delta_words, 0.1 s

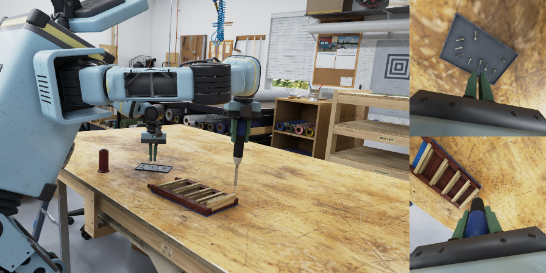R 128 212 1101, 0 100 0, 97 0 22, 32. L -210 408 1514, 0 100 1, -99 0 -17, 6. Base. Camera 447, 1 19 98, 100 -6 0

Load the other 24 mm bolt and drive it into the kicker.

R up 1 close 32 L left 1 away 1 open 2 B500500500
